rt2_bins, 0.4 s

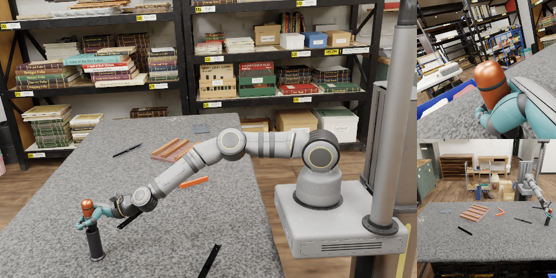R 793 46 133, 71 56 -42, 63 -78 3, 0, tips 14 31 102, 17 38 104, 3 35 101. Base. Camera 372 952 743, 1 -93 -36, -100 1 -6

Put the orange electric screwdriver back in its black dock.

0 124 125 128 128 128 128 255 128 128 128 128 128 128 128 128 128 128 128 128
